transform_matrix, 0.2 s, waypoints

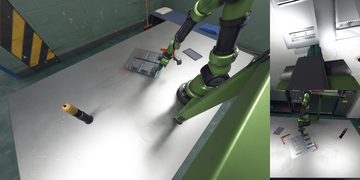R 290 -21 27, 21 7 -98, 45 -89 3, 6. Camera 31 455 531, 39 -35 -85, -66 -75 0
matrix: 0.871 0.446 0.206 0.290 0.442 -0.895 0.067 -0.021 0.215 0.033 -0.976 0.027; gripper: 0.006

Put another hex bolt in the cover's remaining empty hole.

matrix: 0.871 0.446 0.206 0.291 0.442 -0.895 0.067 -0.023 0.214 0.033 -0.976 0.025; gripper: 0.004
